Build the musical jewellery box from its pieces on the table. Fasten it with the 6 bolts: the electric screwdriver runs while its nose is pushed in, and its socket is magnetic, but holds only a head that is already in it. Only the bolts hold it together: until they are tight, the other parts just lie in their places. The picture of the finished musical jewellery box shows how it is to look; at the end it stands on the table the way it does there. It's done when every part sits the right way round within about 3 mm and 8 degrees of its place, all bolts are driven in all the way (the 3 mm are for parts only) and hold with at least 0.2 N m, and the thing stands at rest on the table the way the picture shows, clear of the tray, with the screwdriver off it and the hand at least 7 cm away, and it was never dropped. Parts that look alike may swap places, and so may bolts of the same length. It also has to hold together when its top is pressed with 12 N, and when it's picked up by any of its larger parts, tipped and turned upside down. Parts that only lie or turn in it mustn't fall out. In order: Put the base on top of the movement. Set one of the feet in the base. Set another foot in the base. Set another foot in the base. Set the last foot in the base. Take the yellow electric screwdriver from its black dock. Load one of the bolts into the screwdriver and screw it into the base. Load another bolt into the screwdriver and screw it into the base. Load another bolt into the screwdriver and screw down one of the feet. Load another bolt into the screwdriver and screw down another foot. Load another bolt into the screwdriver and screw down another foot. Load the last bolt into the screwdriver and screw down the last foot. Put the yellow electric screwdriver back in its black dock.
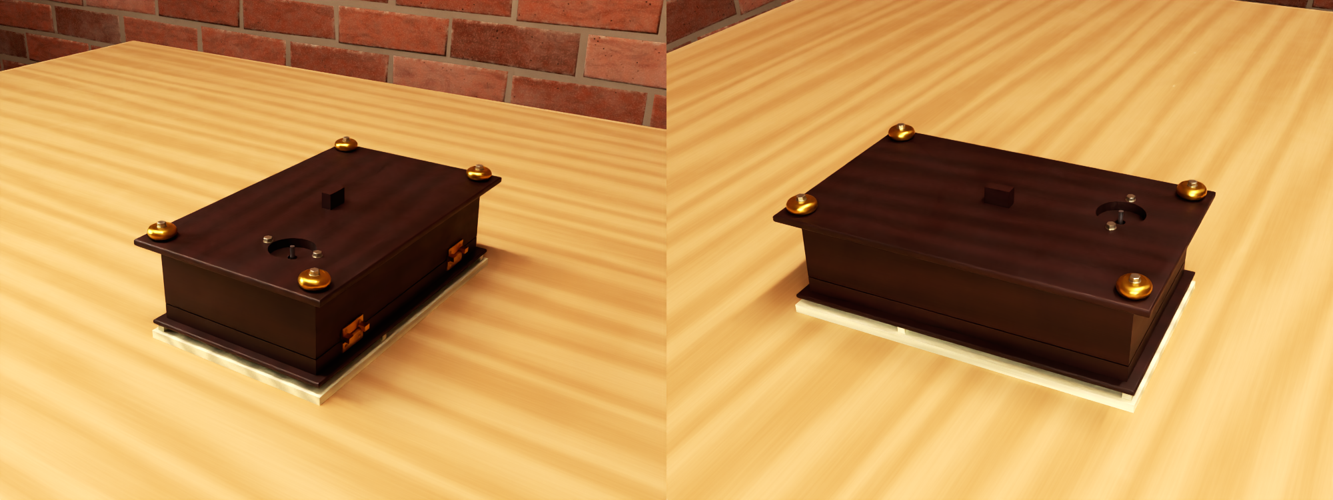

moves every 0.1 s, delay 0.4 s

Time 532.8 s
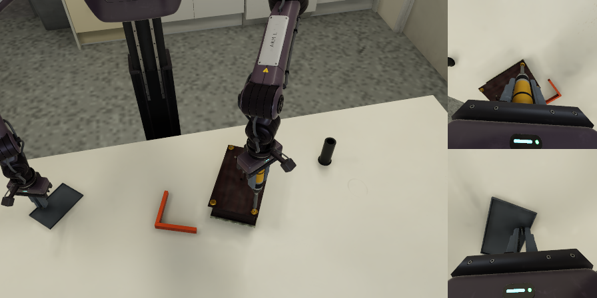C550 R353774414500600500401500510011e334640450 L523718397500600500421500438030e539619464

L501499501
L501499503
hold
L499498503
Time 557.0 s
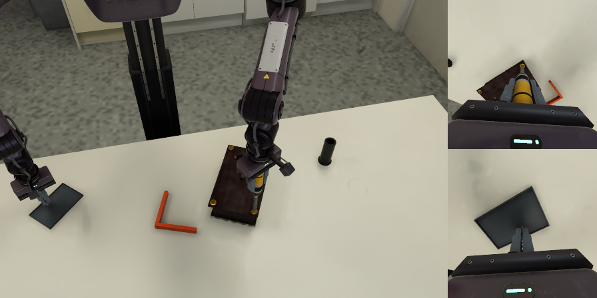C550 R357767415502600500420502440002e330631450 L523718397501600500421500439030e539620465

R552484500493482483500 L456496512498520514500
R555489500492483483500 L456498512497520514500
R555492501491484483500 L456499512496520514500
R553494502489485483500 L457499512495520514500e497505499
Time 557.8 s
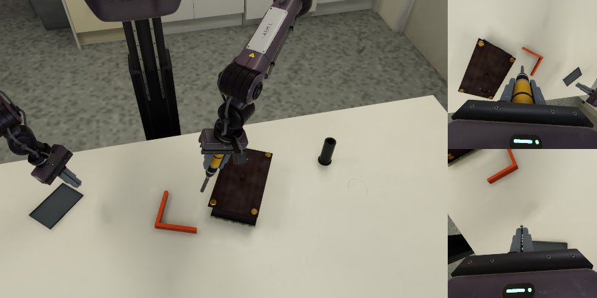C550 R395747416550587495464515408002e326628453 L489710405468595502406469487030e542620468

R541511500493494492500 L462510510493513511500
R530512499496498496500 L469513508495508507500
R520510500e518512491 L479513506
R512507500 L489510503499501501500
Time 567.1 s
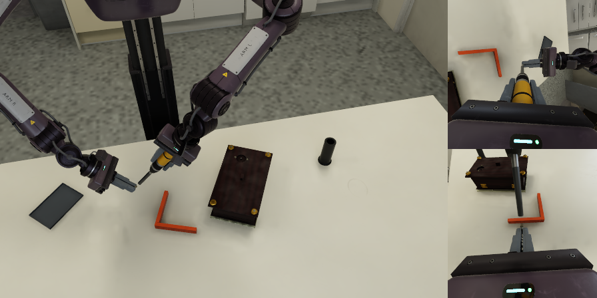C550 R432752415574566492489500401002e342643445 L455719413443582505422444529030e536632466

L498503502
L498501502
L499500502
L500500502
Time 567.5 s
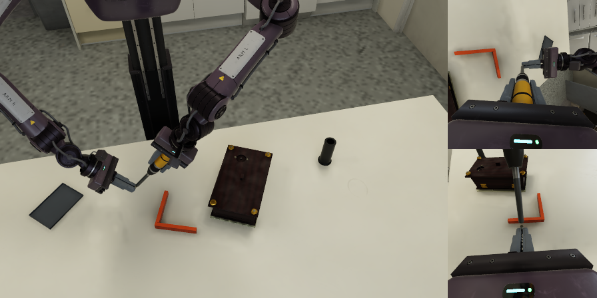C550 R432752415574566492489500401002e342643445 L453721413443582505422444529030e535633465

L500500501
L500500499
hold
L502499502
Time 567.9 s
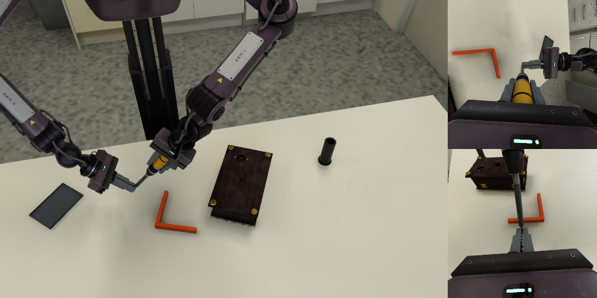C550 R432753415574567492489500401002e342643445 L452722413443582505422444529030e534634465

L502499503
L501499504
L500499504
R500498501500500500500 L499498503
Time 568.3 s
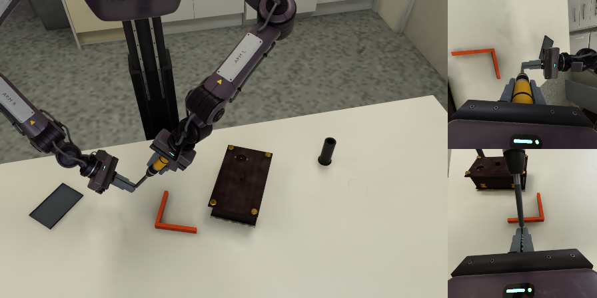C550 R432753415574567492489500401002e342643445 L452723413442582505423444529030e534634465

L498498501
L498499500
hold
L501500501
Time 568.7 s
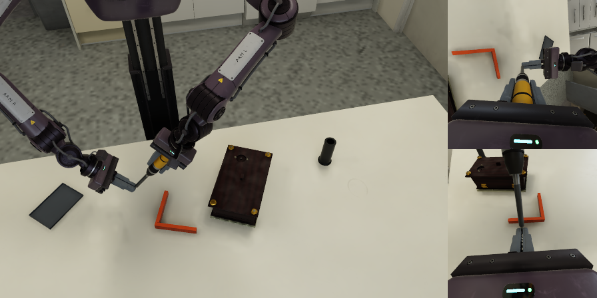C550 R432753415574567492490500401002e342643445 L452722414443582504422444529030e535634465

L501500502501497500500
L501501502504494500500
L500500502509486499500
L500500502516477498500
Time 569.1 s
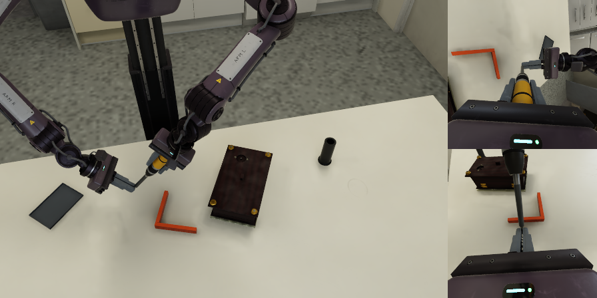C550 R431753415574567492489500401002e342643445 L452723413443582505422444529030e534634465

L499500501520471498500
L500501501521470498500e496508501
L500500502520470498500
R501498501 L500500502520470498500
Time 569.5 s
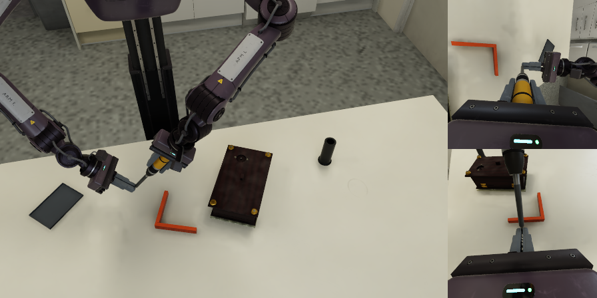C550 R431753415574567492490500401002e342643445 L452723413443582505418443503030e534636466

L500499502519472498500
L500500501518475498500
hold
L500499502498503500500
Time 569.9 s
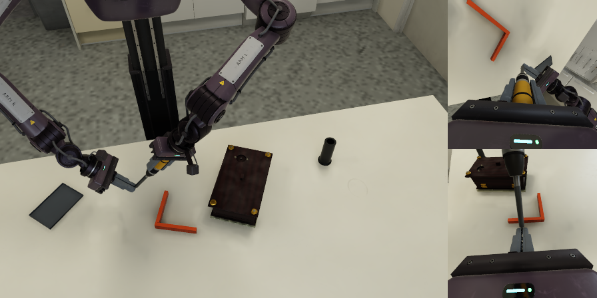C550 R432752415574567492490500401001e342643445 L452723413443582505428453449030e534640467

L500499502494508500500
L501499502496506500500
L501499501498503500500
L500499501499501500500
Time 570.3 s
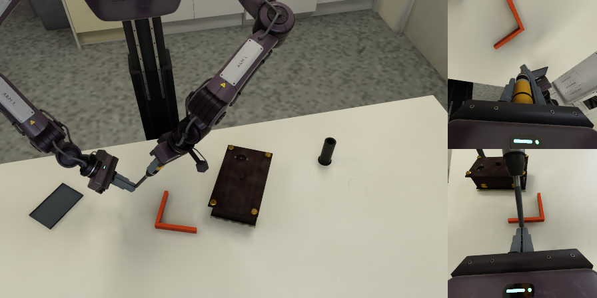C550 R431753415574567492490500401001e342643445 L452723413443582505439462431030e533642468

hold
hold
hold
hold
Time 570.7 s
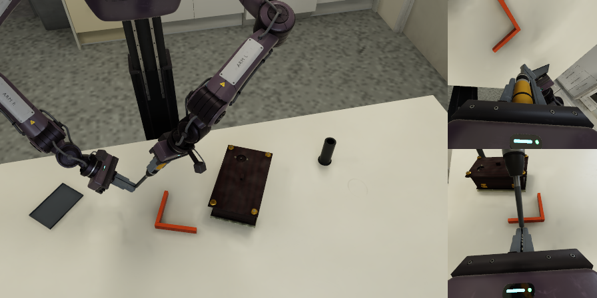C550 R432753415574567492489500401002e342643445 L452723413444582505435459436030e533641467

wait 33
R501499501500500500514
R501499501500500500509
hold
hold
hold
hold
hold
hold
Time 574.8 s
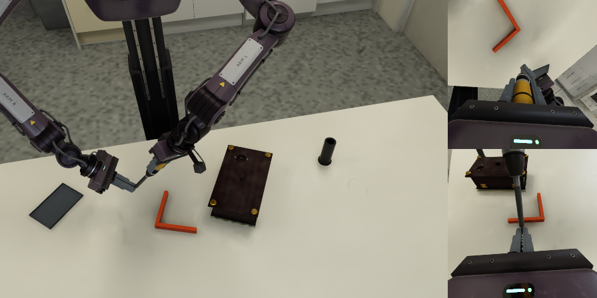C550 R432752415574567492490500401011e342643445 L452723413444583505435459436030e533641467

R498499502 L502497502
R492495502 L506491501
R488492503500500502500 L512485499500500499500
R487496504501500511500 L523481497499500493500
R489503505503500522500 L534479496498500487500
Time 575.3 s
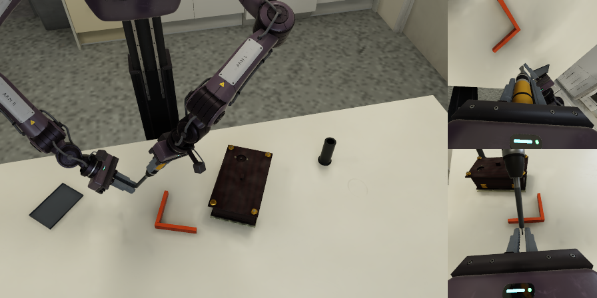C550 R432752415574567492490500401011e342643445 L452723413444582505435459436030e533641467

R494509505504500530500 L544480493498500481500
R497514506504499535500 L550483491498500477500e498468487
R498514504504499536500 L551485490498500475500e494461485
R498511503503500534500 L550489491498500476500e491459485
